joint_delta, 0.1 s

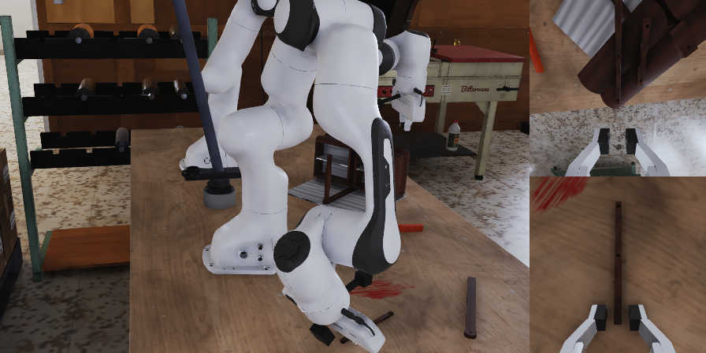R joints -61 25 -24 143 62 50 12, 143 -728 21, 51 26 -82, 47 -88 1, 23. L joints 25 24 14 100 -6 57 34, 579 -37 241, -2 0 -100, 12 99 0, 17. Camera -231 -1581 674, 22 91 -34, 98 -22 3

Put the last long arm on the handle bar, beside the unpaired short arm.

R499504502499503499497500
